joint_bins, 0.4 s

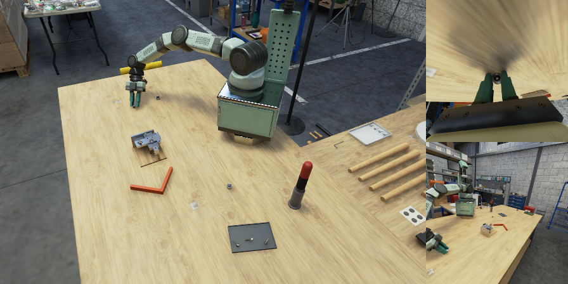R joints 116 88 38 47 -8 65 -115, -8 -627 19, 56 11 -82, -20 98 0, 21. Camera 1030 166 841, -71 -24 -66, -32 95 1

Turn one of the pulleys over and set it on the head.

129 106 126 153 128 124 139 0
